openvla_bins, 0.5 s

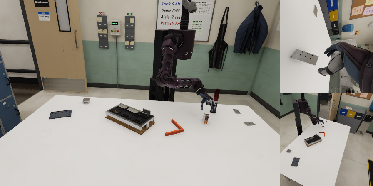R 460 111 1159, -23 95 -23, 88 10 -46, 50, tips 13 8 105, 20 71 105, 5 71 105, -8 34 55, -18 33 50. Base. Camera 671, 2 -91 -41

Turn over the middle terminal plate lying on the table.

136 135 149 80 95 153 157 128 128 128 128 128 128 128 128 128 128 128 128 128 128 128 128 128 128
